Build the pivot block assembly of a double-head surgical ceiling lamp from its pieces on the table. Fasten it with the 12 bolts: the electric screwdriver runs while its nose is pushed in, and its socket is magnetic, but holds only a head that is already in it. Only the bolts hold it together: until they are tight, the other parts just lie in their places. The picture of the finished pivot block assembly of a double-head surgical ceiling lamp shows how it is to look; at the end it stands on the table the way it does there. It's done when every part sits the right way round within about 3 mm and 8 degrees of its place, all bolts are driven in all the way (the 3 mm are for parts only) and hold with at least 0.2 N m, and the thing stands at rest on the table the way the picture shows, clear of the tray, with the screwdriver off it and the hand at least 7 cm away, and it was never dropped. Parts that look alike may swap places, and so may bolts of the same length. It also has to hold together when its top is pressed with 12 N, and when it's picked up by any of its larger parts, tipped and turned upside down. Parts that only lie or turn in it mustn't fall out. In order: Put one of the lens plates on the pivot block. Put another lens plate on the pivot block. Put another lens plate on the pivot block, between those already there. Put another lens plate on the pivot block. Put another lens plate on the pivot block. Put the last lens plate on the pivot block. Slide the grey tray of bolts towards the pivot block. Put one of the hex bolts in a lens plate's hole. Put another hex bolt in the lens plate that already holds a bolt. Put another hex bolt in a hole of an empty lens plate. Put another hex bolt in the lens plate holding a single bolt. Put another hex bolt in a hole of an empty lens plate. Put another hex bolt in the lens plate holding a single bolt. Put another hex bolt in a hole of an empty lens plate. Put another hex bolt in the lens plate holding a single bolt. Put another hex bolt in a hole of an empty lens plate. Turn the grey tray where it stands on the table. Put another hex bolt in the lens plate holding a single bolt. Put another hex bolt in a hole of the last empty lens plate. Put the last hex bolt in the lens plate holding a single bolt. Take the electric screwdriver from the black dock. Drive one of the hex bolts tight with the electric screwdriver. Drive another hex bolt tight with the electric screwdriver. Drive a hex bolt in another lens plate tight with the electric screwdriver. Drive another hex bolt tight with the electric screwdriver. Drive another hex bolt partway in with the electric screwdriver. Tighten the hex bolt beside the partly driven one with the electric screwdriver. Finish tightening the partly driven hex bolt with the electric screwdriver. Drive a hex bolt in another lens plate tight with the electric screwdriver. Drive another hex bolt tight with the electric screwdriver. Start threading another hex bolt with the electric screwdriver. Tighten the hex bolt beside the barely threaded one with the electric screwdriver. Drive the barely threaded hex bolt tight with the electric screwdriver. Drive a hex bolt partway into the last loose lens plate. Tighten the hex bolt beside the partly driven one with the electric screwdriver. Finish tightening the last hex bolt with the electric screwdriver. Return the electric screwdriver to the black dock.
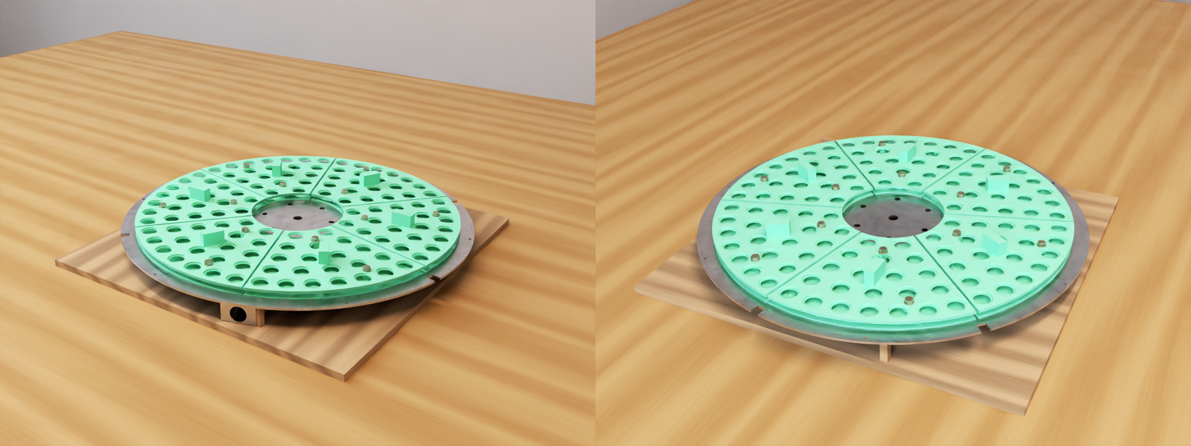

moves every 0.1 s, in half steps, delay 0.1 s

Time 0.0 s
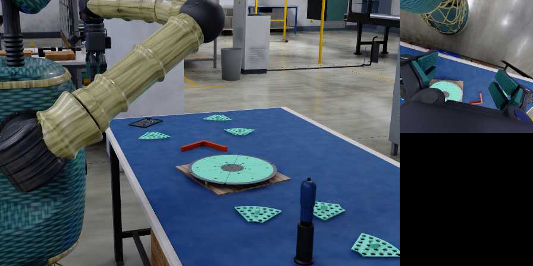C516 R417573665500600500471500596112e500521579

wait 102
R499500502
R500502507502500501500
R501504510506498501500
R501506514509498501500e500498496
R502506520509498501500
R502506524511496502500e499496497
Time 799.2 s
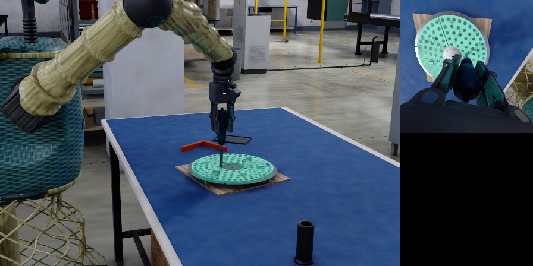C516 R518614671500600501404500472034e468511571

R499498502
hold
hold
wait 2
R500496500
R500494500
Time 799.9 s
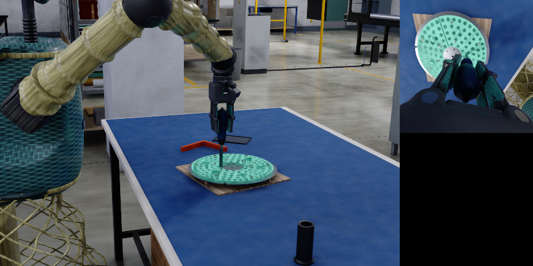C516 R518614671500600501404500472034e468511571

R500492500
R499490502
R497486505
R496484507
R498486508
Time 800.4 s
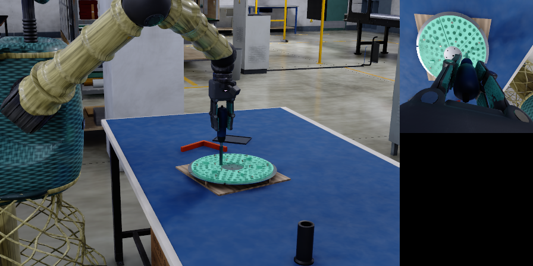C516 R517611672500600501404500472034e467510571

R499492506
R499496506
R499500506
R499504506
R498508503
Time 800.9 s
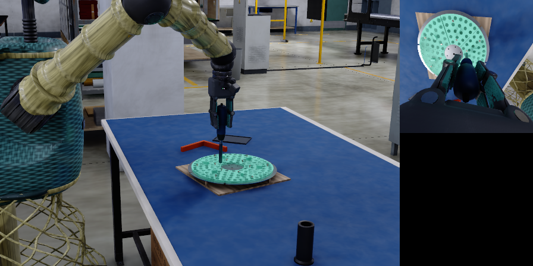C516 R517611673500600501404500472034e468509572

R499508502
R499506502
hold
R499500502
R500500500
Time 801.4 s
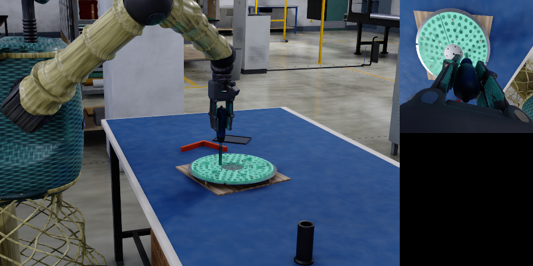C516 R517613674500600501404500472034e468510573

hold
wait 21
R502498501
R505500499500500504500
R511502497498500508500e513518501
R514502496497500510500
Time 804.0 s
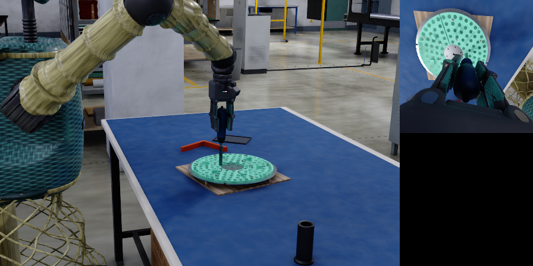C516 R518613673497600501404498472034e470512573

R514504496497500510500
R513502498497500510500
R510502499499500506500
R505504499
hold
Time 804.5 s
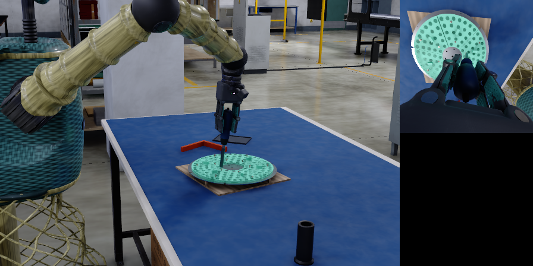C516 R522615672490599499404490472034e473515575

R500500500
R501500503
hold
R502500501
hold
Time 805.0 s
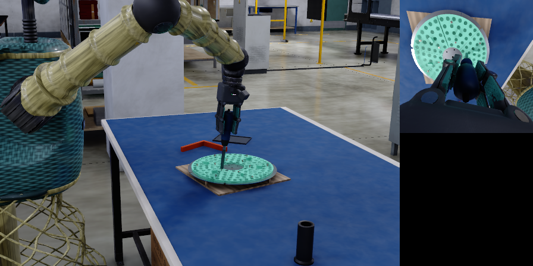C516 R522615672490599499404490472034e473515575

hold
R497498501502500497500
R493498500501500494500
R488498497502500492500
R486498496502500492500
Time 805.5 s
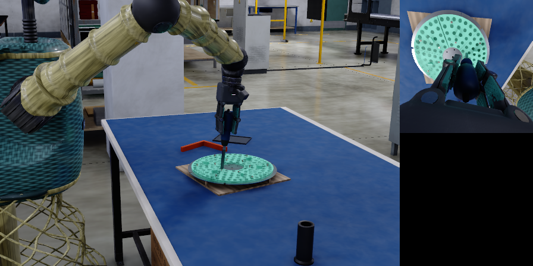C516 R521615672492600499404492472034e472514574

R485498498502500492500
R487500499502500492500
R488500497501500494500
hold
R497498498
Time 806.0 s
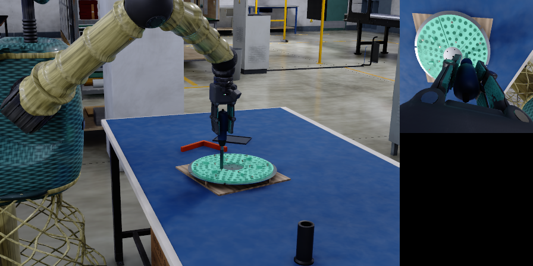C516 R518615671501600501404501472034e468511571

hold
R497500501500500500500
hold
hold
R500500500
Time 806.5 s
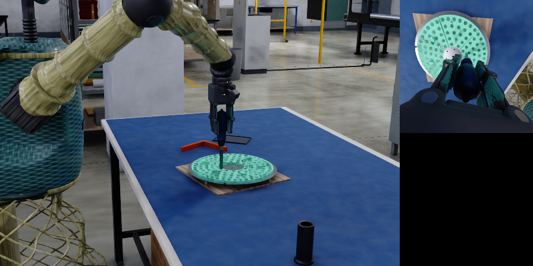C516 R518615671501600502404501472034e468511571

hold
hold
hold
hold
hold
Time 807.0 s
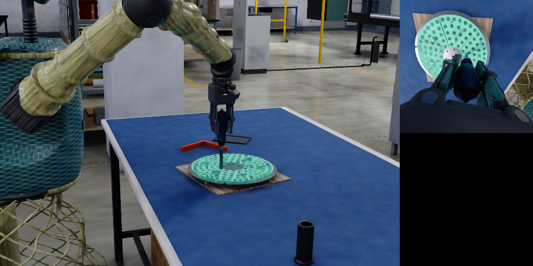C516 R518615671500600502404501472034e468511571

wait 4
R500498500
hold
R499496502
hold
R500494500
hold
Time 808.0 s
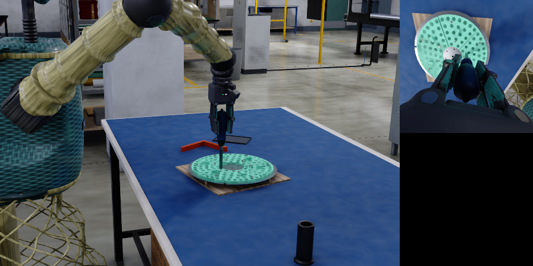C516 R518615671500600501404500472034e468511571

R502494501
hold
R501494503
R500494500
hold
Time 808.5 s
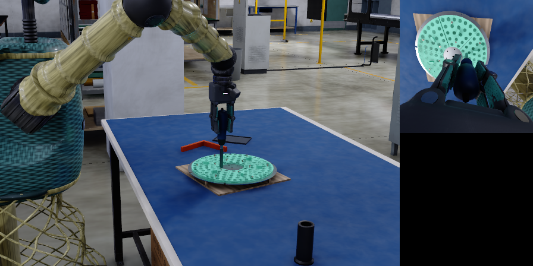C516 R518614671500600501404500472034e468511571

hold
R499498502
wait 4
R500496500
R500494500
R500492500
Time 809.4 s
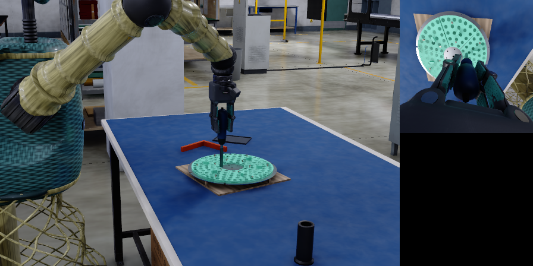C516 R518614671500600501404500472034e468511571

R498490499
R495488493
R490486485
R486484476e485502470
R486484469
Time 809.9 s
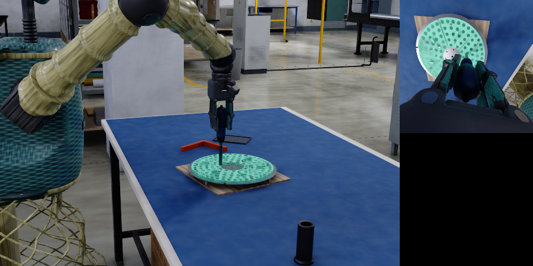C516 R516611668500600502404501472034e465510567

R485488466
R484494468
R485500470
R486504476
R490508485
